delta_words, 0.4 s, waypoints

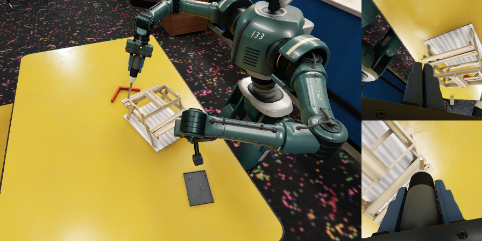R -208 603 942, -29 92 -25, -93 -34 -15, 36. L 47 581 524, 8 81 57, -99 0 15, 2. Base. Camera 885, 0 70 71, 100 0 0

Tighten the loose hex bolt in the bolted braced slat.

R right 60 up 21 away 52 tipaway 9 tipright 11 close 36 L right 0 close 2 B500500500
